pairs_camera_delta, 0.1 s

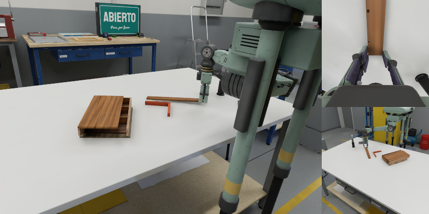R 227 -50 1203, -5 91 40, 13 -39 91, 37. Base. Camera 460, 5 -91 -40

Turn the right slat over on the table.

position x=+2 y=-36 z=-8 rotation rx=+0.0 ry=-1.6 rz=-0.1 grip=-1 | base forward=+0 left=+0 turn_left=+0.0
